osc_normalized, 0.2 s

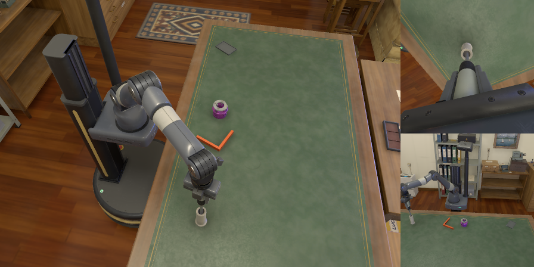R 480 -420 233, 0 0 -100, 98 -20 0, 32. Base. Camera 555 -859 1205, -11 58 -80, 98 19 0

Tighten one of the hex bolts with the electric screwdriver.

[-0.001, 0.024, 0.179, 0.000, 0.000, 0.000, 1.00, 0.000, 0.000, 0.000]
